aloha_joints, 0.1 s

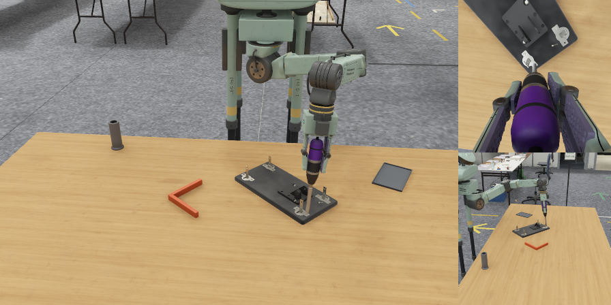R joints -60 103 81 84 -101 -92 -31, 796 153 174, 13 -5 -99, -10 99 -6, 36. Torso joints 603. Base. Camera 1822 23 788, -86 -9 -50, -10 100 -1
[-1.047, 1.789, 1.407, 1.459, -1.758, -1.614, -0.547, 0.30, 0.603, 0.000, 0.000, 0.000]

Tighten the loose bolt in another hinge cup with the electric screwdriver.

[-1.039, 1.799, 1.417, 1.444, -1.768, -1.613, -0.540, 0.17, 0.601, 0.000, 0.000, 0.000]
